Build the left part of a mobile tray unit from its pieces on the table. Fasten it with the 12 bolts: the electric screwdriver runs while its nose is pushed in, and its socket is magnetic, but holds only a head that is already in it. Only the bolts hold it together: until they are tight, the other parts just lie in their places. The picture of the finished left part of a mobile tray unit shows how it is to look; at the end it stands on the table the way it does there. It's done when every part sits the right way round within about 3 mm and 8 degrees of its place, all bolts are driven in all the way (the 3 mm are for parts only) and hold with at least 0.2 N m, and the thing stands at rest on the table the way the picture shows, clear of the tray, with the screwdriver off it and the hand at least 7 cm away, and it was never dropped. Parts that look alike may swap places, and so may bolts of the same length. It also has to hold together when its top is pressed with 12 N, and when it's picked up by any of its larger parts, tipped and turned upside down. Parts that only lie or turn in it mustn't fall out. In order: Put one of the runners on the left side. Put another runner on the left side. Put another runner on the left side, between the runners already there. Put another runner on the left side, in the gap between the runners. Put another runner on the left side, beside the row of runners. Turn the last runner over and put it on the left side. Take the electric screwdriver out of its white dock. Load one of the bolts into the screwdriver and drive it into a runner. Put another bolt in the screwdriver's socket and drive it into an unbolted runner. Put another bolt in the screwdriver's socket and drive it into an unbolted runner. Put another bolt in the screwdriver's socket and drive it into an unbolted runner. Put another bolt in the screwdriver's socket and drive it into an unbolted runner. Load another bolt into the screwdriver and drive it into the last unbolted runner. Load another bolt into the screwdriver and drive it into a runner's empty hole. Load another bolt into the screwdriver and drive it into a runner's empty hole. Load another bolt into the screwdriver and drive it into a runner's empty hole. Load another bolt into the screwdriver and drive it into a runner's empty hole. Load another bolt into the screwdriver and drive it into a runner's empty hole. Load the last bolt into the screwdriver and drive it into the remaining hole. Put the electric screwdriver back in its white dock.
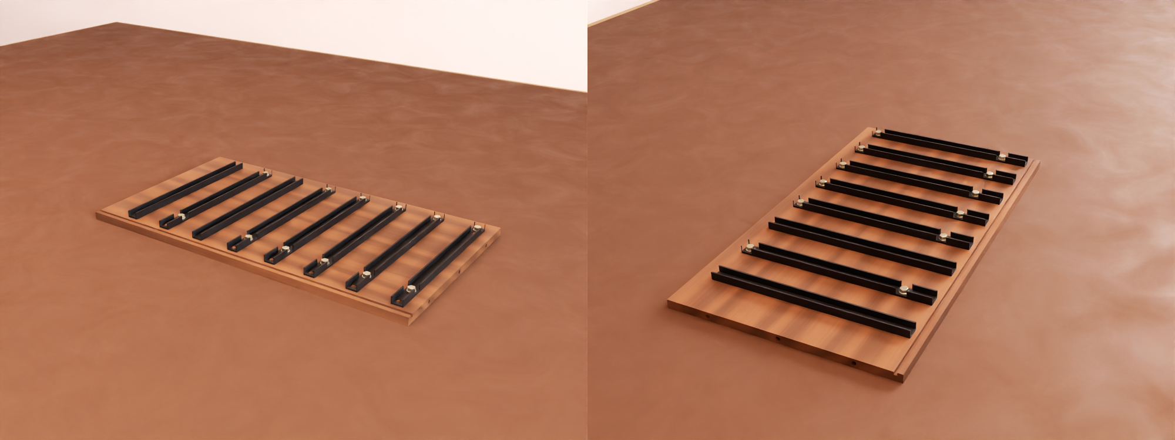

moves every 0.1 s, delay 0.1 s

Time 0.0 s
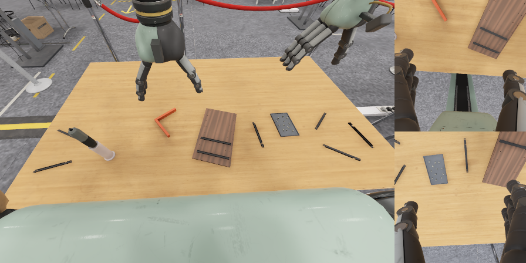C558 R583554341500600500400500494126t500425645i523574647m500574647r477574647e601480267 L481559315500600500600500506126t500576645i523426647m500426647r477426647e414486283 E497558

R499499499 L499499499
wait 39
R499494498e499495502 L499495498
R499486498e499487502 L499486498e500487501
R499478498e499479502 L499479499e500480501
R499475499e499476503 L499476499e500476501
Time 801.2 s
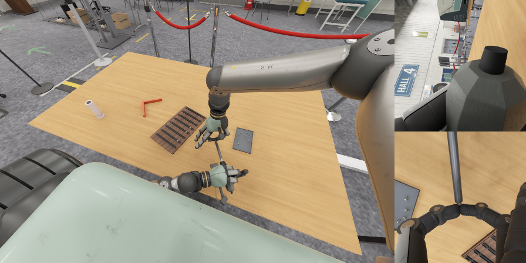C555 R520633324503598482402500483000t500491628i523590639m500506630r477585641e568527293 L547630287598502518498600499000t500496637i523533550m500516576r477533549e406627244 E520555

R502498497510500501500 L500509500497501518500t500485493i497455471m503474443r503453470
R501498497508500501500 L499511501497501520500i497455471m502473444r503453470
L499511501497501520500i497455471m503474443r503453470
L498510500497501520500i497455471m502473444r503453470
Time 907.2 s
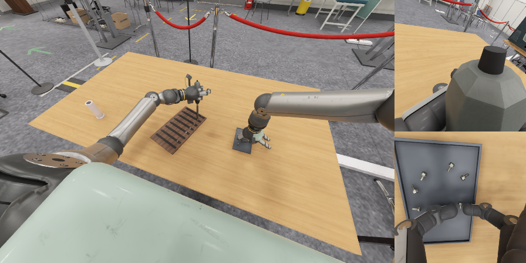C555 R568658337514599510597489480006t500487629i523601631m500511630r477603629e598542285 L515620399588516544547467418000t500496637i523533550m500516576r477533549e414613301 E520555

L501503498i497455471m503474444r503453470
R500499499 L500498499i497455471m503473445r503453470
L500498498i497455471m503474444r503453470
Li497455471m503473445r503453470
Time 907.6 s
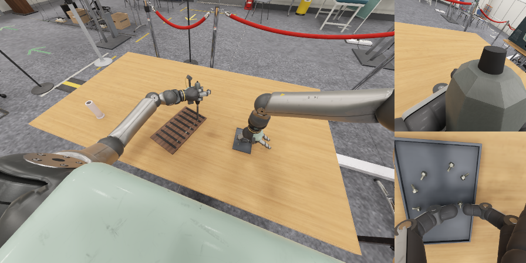C555 R568658337514599509597489480006t500487629i523601631m500511630r477603629e598542286 L515622399588517544547467418000t500496637i523533550m500516576r477533549e414613301 E520555

Li497455471m503474444r503453470
Li497455471m503473445r503453470
Li497455471m503474444r503453470
Li497455471m503473445r503453470
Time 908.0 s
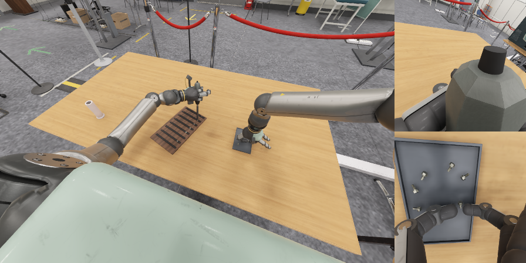C555 R568657337514599509597489480006t500487629i523601631m500511630r477603629e598542285 L515621399588516544547467418000t500496637i523533550m500516576r477533549e414613300 E520555

Lt500487494i497455471m503474444r503453470
Li497455471m503473445r503453470
Li497455471m503474444r503453470
Li497455471m503473445r503453470
Li497455471m503474444r503453470
Li497455471m503473445r503453470
Li497455471m503474444r503453470
Li497455471m503473445r503453470
Li497455471m503474444r503453470
Li497455471m503473445r503453470
Lt500486493i497455471m503474444r503453470
Li497455471m503473445r503453470
Rt500500501 Li497455471m503474444r503453470
Li497455471m503473445r503453470
Rt500500501 Li497455471m503474444r503453470
Rt500499500 Li497455471m503473445r503453470
Rt500499500 Li497455471m503474444r503453470
Li497455471m503473445r503453470
Li497455471m503474444r503453470
Rt500500499 Li497455471m503473445r503453470
Rt500500499 Lt500486492i497455471m503474444r503453470
Rt500501500 Li497455471m503473445r503453470
Li497455471m503474444r503453470
Li497455471m503473445r503453470
Li497455471m503474444r503453470
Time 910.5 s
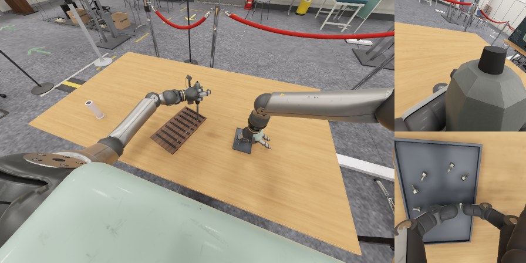C555 R568657337514599510597488480006t500487629i523601631m500511630r477603629e598542285 L515621399588516544547467418000t500496637i523533550m500516576r477533549e414613300 E520555

Li497455471m503473445r503453470
Rt500499500 Li497455471m503474444r503453470
Li497455471m503473445r503453470
Lt500487494i497455471m503474444r503453470
Li497455471m503473445r503453470
Li497455471m503474444r503453470
Li497455471m503473445r503453470
Li497455471m503474444r503453470
Li497455471m503473445r503453470
Li497455471m503474444r503453470
Li497455471m503473445r503453470
Li497455471m503474444r503453470
Li497455471m503473445r503453470
Li497455471m503474444r503453470
Li497455471m503473445r503453470
Li497455471m503474444r503453470
Li497455471m503473445r503453470
Li497455471m503474444r503453470
Li497455471m503473445r503453470
Li497455471m503474444r503453470
Li497455471m503473445r503453470
Li497455471m503474444r503453470
Li497455471m503473445r503453470
Li497455471m503474444r503453470
Li497455471m503473445r503453470
Li497455471m503474444r503453470
Li497455471m503473445r503453470
Li497455471m503474444r503453470
Li497455471m503473445r503453470
Li497455471m503474444r503453470
Li497455471m503473445r503453470
Li497455471m503474444r503453470
Li497455471m503473445r503453470
Li497455471m503474444r503453470
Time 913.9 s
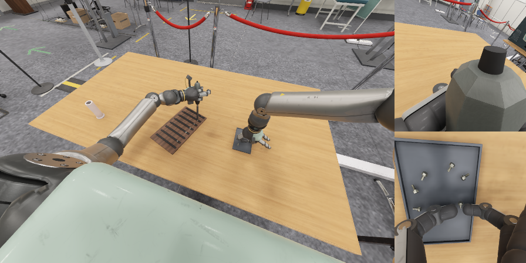C555 R568657337514599510597488480006t500487629i523601631m500511630r477603629e598542285 L515621399588516544547467418000t500496637i523533550m500516576r477533549e414613300 E520555

Li497455471m503473445r503453470
Li497455471m503474444r503453470
Li497455471m503473445r503453470
Li497455471m503474444r503453470
Li497455471m503473445r503453470
Li497455471m503474444r503453470
Li497455471m503473445r503453470
Li497455471m503474444r503453470
Li497455471m503473445r503453470
Li497455471m503474444r503453470
Li497455471m503473445r503453470
Li497455471m503474444r503453470
Li497455471m503473445r503453470
Li497455471m503474444r503453470
Li497455471m503473445r503453470
Li497455471m503474444r503453470
L501499499i497455471m503473445r503453470
L501499500i497455471m503474444r503453470
L502499500i497455471m503473445r503453470
L501499500t500487494i497455471m503474444r503453470
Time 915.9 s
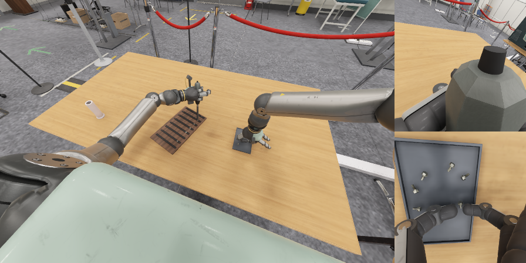C555 R568657337514599510597488480006t500487629i523601631m500511630r477603629e598542286 L515621399588516544547467418000t500496637i523533550m500516576r477533549e415613301 E520555

L501499500i497455471m503473445r503453470
L500499501500499500500i497455471m503474444r503453470
L500498501i497455471m503473445r503453470
L500498501i497455471m503474444r503453470
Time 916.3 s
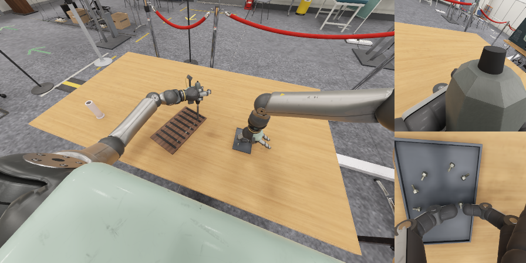C555 R568657337514599510597488480006t500487629i523601631m500511630r477603629e598542285 L515622400588516544547467418000t500496638i523533550m500516576r477533549e415613301 E520555

L500497497503500500500i497455471m503473445r503453470
L501492487509500501500i497455471m503474444r503453470
L501489479515500501500i497455471m503473445r503453470
L502489476517500501500i497455471m503474444r503453470
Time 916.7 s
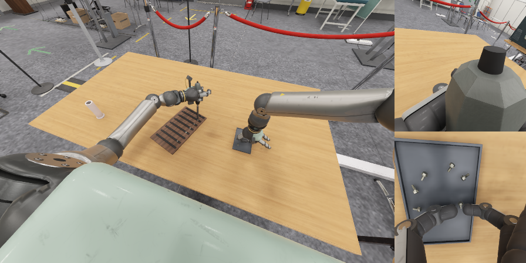C555 R568657337514599509597489480006t500487629i523601631m500511630r477603629e598542285 L515620397588513546547474416000t500496638i523533550m500516576r477533549e414614299 E520555

L502491475517500501500i497455471m503473445r503453470
L502492476516500501500t500486493i497455471m503474444r503453470
L501494480513500501500i497455471m503473445r503453470
L501496489507500501500i497455471m503474444r503453470
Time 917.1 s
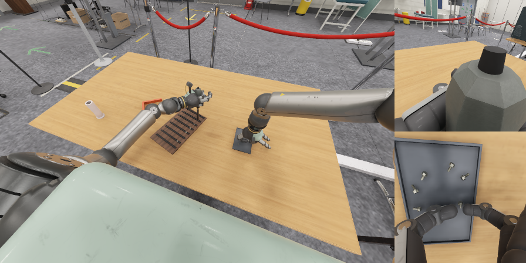C555 R568657337514599510597489480006t500487629i523601631m500511630r477603629e598542286 L516616387588503548548496412000t500496638i523533550m500516576r477533549e410618290 E520555

L501498496502500500500i497455471m503473445r503453470
Li497455471m503474444r503453470
Li497455471m503473445r503453470
Li497455471m503474444r503453470
